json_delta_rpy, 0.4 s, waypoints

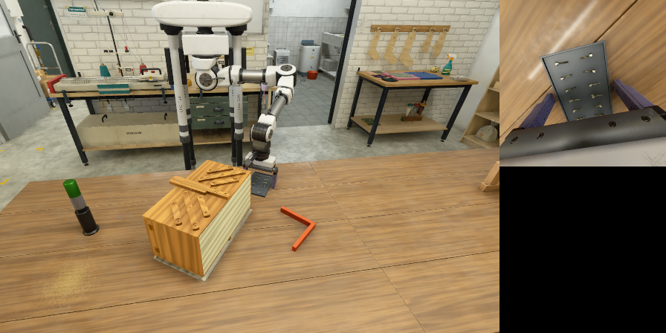R 652 177 772, 0 0 -100, -50 -86 0, 110. Base. Camera 1471 -5 1380, -83 14 -54, 16 99 2

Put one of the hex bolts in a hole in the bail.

{"arm": {"position": {"x": -4.3, "y": -1.8, "z": 49.3}, "rotation": {"roll": -5.4, "pitch": 6.4, "yaw": 14.5}, "grip": 0.63}, "base": {"forward": 0.0, "left": 0.3, "turn_left": 0.0}}
